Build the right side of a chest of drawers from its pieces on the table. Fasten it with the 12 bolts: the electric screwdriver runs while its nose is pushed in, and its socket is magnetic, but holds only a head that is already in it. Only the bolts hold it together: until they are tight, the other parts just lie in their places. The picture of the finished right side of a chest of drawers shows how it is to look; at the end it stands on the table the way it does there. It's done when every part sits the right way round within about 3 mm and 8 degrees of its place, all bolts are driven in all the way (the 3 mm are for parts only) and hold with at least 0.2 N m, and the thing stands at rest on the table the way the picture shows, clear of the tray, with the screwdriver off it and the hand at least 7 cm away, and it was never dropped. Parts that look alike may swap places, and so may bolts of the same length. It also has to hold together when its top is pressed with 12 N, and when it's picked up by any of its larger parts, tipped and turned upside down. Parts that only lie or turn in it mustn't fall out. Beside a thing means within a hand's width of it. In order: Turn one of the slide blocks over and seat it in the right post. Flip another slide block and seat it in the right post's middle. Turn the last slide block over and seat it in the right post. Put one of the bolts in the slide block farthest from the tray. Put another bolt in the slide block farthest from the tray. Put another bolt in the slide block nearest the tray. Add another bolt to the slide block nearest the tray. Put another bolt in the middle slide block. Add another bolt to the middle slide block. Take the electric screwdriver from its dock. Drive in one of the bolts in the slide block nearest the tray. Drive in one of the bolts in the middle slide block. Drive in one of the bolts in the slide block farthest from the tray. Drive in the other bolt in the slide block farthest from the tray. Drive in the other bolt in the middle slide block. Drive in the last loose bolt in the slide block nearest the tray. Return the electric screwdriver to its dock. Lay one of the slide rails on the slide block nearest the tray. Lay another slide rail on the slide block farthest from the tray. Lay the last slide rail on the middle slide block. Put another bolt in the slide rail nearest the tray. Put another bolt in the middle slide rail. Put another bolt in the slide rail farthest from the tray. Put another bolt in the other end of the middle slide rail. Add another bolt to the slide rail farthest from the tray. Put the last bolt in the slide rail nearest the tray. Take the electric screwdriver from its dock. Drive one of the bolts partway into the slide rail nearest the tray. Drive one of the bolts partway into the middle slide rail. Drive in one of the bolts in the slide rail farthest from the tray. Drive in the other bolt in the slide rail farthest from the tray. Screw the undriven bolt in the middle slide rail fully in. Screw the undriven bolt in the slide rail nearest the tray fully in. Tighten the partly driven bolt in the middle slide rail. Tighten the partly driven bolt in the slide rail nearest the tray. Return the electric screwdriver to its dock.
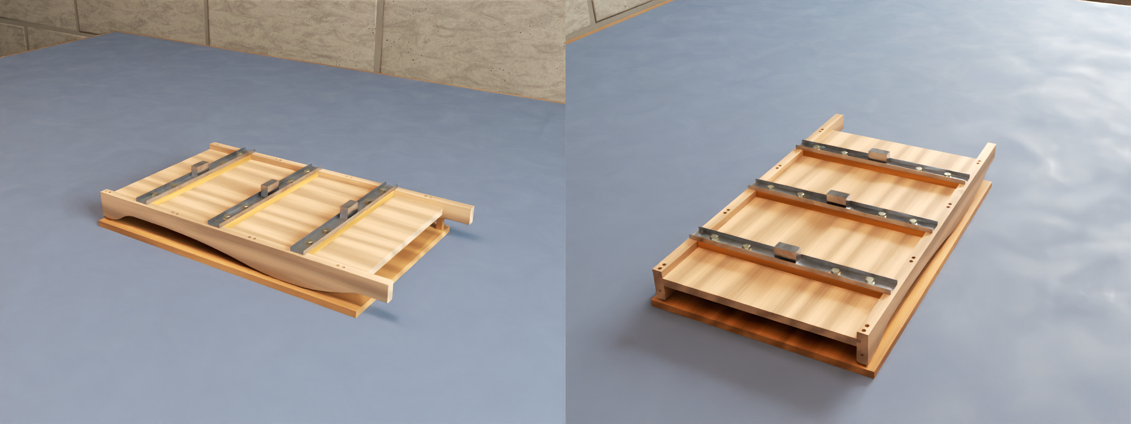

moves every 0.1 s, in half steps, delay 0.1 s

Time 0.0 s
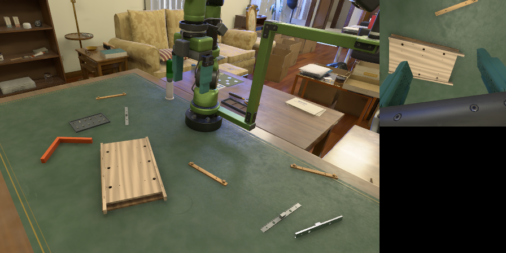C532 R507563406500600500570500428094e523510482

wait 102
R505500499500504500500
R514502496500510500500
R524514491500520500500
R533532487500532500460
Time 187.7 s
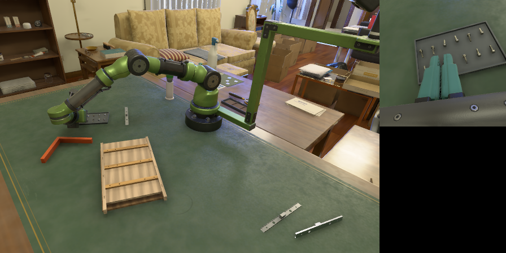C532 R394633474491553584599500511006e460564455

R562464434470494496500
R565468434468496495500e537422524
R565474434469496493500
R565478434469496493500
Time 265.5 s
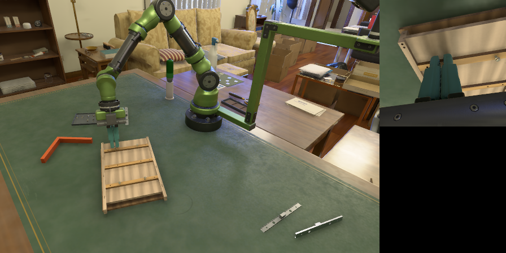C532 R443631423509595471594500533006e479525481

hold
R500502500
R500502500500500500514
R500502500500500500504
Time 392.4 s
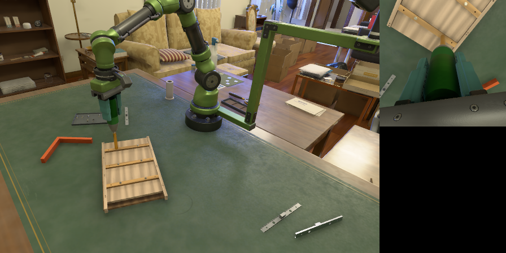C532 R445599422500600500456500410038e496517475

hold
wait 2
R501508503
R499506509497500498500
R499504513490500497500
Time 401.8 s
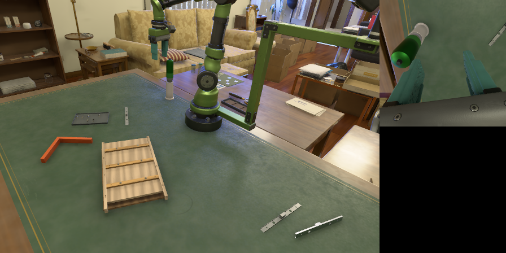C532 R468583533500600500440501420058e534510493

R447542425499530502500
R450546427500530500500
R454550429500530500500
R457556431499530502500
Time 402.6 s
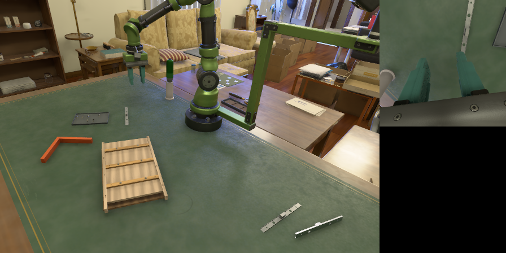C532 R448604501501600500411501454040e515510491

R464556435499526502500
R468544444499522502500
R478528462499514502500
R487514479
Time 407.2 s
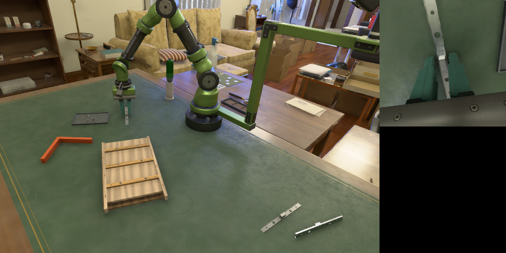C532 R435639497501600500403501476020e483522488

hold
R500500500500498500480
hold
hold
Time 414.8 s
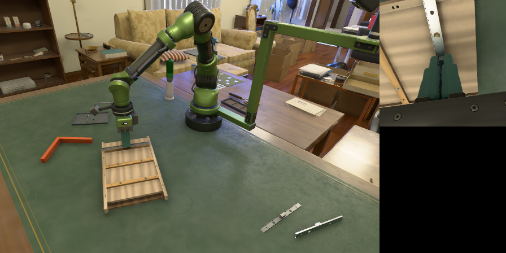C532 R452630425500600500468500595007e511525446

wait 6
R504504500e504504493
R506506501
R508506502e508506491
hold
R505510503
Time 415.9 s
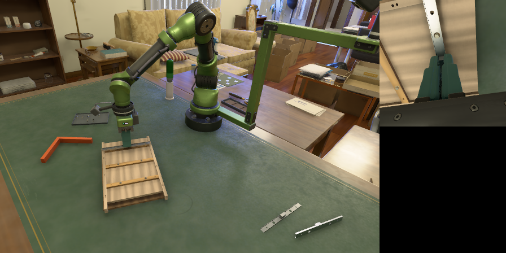C532 R453630425500600500468500595007e512526445

hold
R501506505
R500506504500498500500
R499506502500494500500
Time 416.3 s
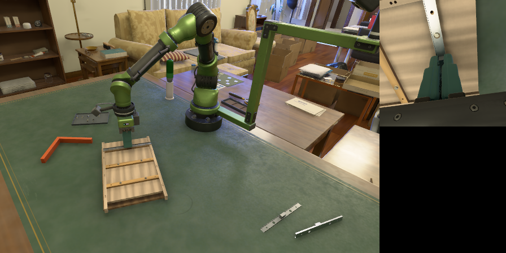C532 R454631425500600499468501595007e512526444

R499506497
R500506496502500501500
R500506496500506500500
R499506497500508500500e505510487
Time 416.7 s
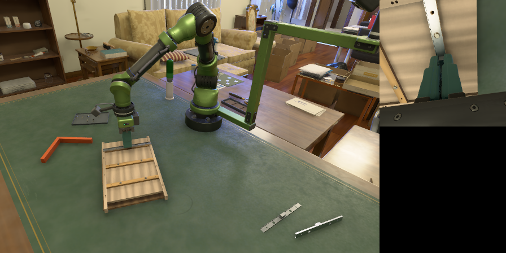C532 R453631425500600500466500594007e512526444

R497506501
R498506503500500500500e503508490
R497504505500496500500
R501504503500494500500
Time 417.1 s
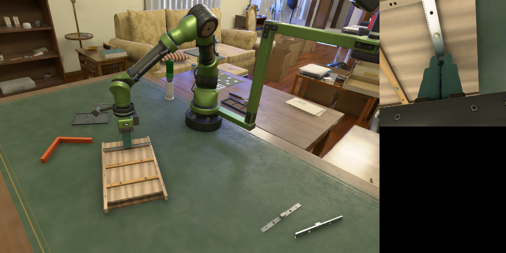C532 R453631425500600500468500595007e513527443

R502504501
R504504500500500500500
R504504500500504500500
R503504499500508500500
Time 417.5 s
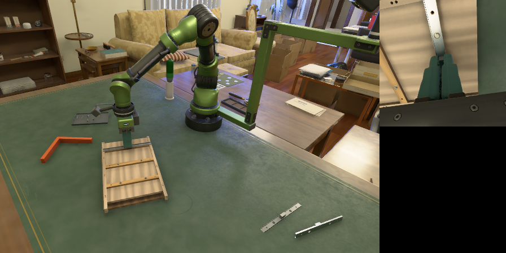C532 R454631425500600499467501594007e513527443

R498504499
R496504500500500500500
R496504500500494500500
R497504501500492500500
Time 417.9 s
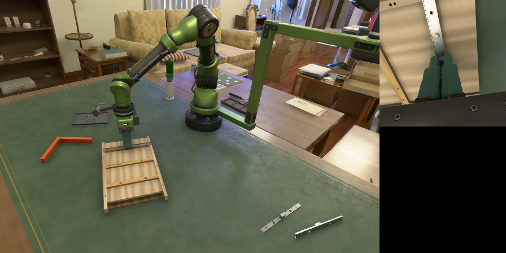C532 R453631425500600499469501595007e513527442

R500504500500496500500
R500506500500504500500
R500506500500508500500
R502506501500502500500
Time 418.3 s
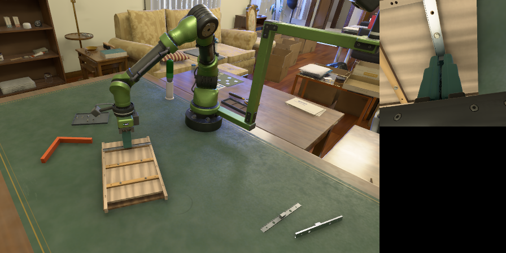C532 R453631425500600499467501594007e513527442

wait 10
R502506501500500500500
hold
hold
hold
hold
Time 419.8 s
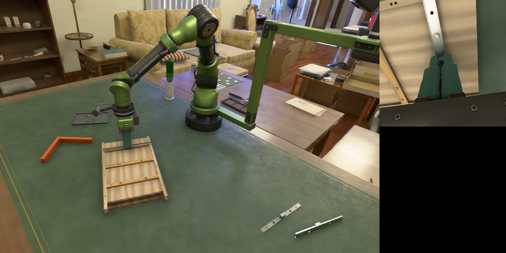C532 R453631425500600499468501595007e513527442

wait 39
R500504500
R500502500
R500502500500500500515
R500502500500500500507
hold
hold
hold
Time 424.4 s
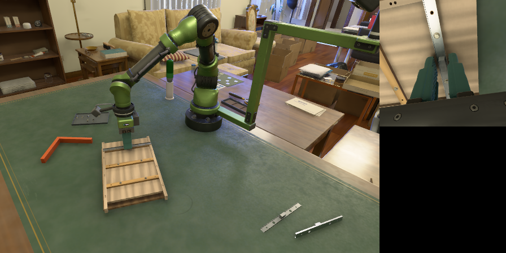C532 R453631425500600499467501595014e513527442

hold
R500496500
R500490500
R505480499500498500500
R517470494500496500500
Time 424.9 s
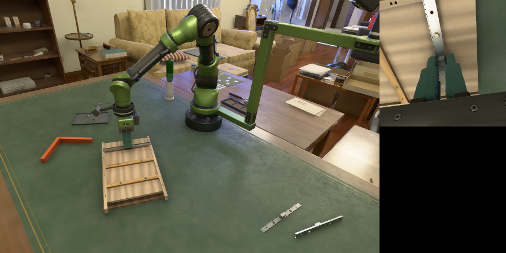C532 R453630425500600499468501595014e514527443

R534468485500486500500
R553470478500472500500
R566476474500458500500
R572484473500448500500
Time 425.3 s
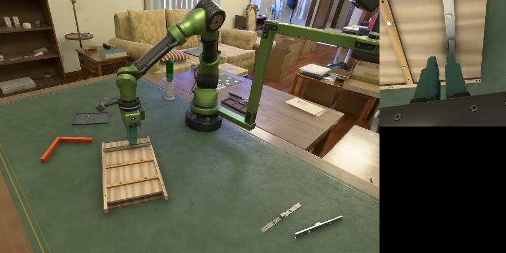C532 R461624422500600499457501590014e519522448

R573488471503444499500
R574488469503444499500e514482536
R574490469500444500500e499480541
R573492471498444499500
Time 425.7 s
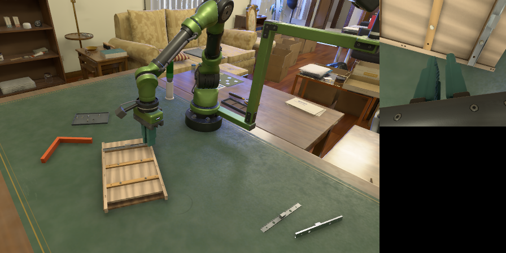C532 R477621416500600500424500565014e525517456

R573492471501444498526e498488527
R575494472501444498500
R573494471498446499500
R575496472500444500500e499496509
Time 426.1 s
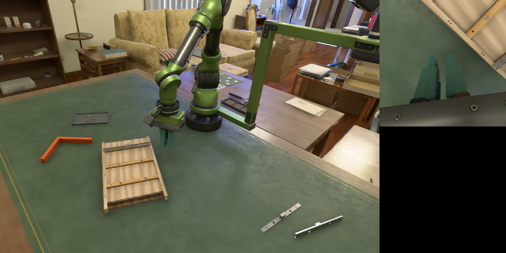C532 R493619410500600500404500527014e525515463

R573496471500444500500
R573496471500444500500
R577498471501444498500e504502493
R576498470501444498500
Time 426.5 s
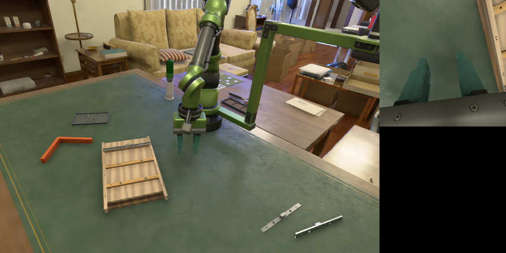C532 R509618403500600500401500485040e526514464

R574498469498444499500
R576500470498444499500e507506483
R574500469500444500500
R574500469500444500500
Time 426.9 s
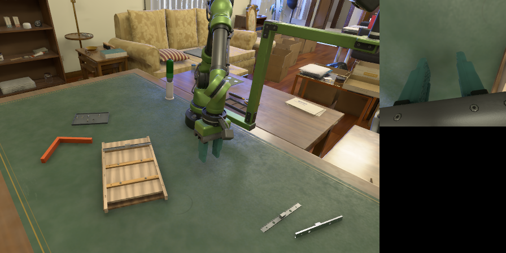C532 R526618397500600500417500444040e528516460

R576500470501444498500e506512474
R575500472501446498500
R575500472498446499500
R576500470498444499500
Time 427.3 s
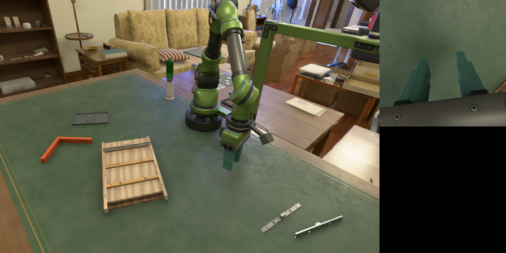C532 R542618390500600501447501415040e530519454

R574502469500444500500e506522462
R573502471500444500500
R571500470500444500500e509528461
R576502470500444500500
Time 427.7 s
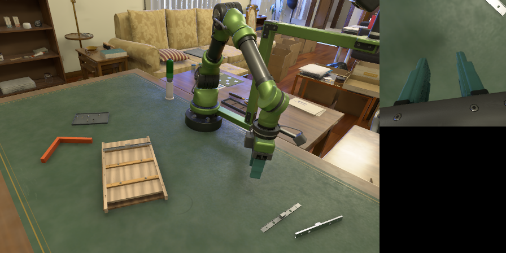C532 R559618384500600501488501401040e532524446

R574502469498444499500e510538455
R576502470499444497500
R571504470501448498500e515546455
R573504471500452500500e519552456
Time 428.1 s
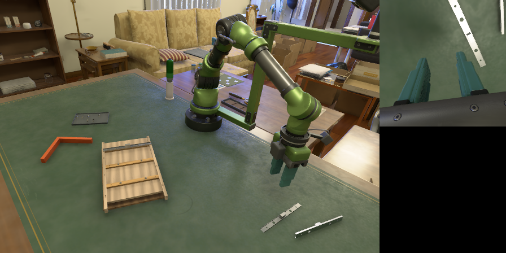C532 R575618377500600500531500405040e536532437

R562504474498462499500e518550462
R548502482498478499500e516540472
R528502488500490500500
hold
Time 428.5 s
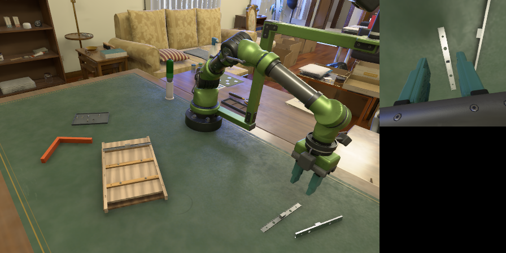C532 R589619372500600500556500417040e540542429

R503500499
hold
hold
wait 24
R497504498
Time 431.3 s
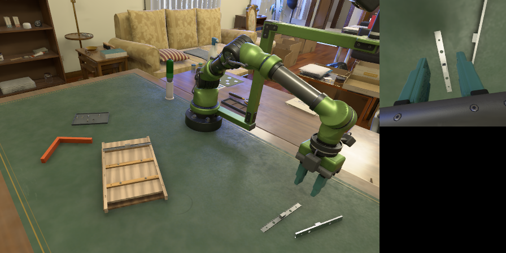C532 R590619371500600501558501418040e541544428

R491510495
R482522492500500500480
R471536486
R463546480
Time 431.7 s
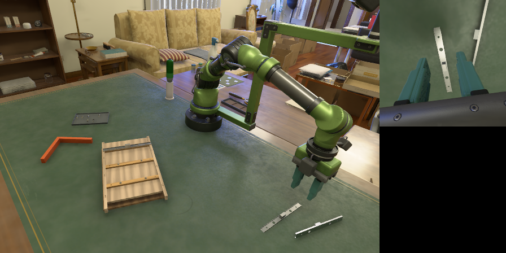C532 R587622370500600501558501418040e540544427

R459552478
R463552480e476524481
R470546485
R479538488
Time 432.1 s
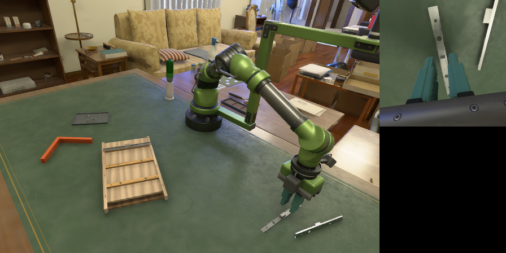C532 R579633365500600501557501418020e535549423

R490528494
R497518498
R500512500
R500506500
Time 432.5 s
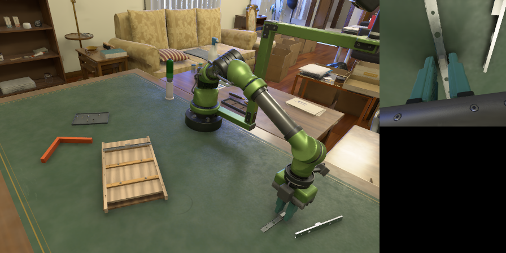C532 R577639364500600501558500418020e534552422

hold
hold
R500500500500502500480
hold
hold
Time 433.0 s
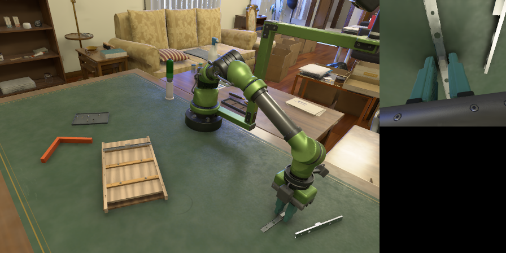C532 R577639364500600501557501418020e534552421

hold
hold
hold
hold
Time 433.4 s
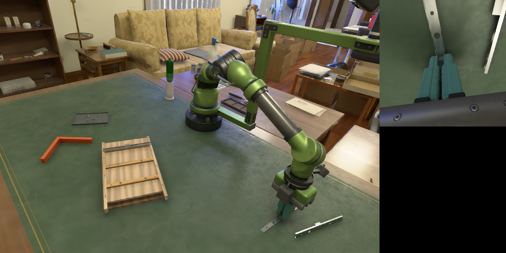C532 R577639364500600501557501418007e534552421

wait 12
R500496500
R498492499
R490480501500496500500
R479468504500490500500
R464464507500480500500
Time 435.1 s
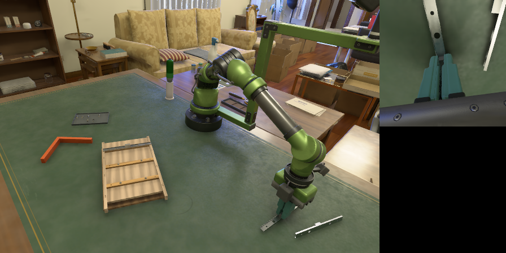C532 R576637364500600501558500418007e533551422

R448464506500466500500
R438466507500454500500
R434470510500450500500
R434472510502448501500
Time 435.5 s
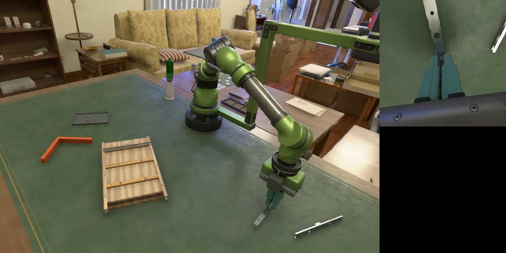C532 R566630366500600500576500435007e525544426

R432476509502446501500e449482519
R432480509500446500500
R429480510500448500500
R429482510502448501500
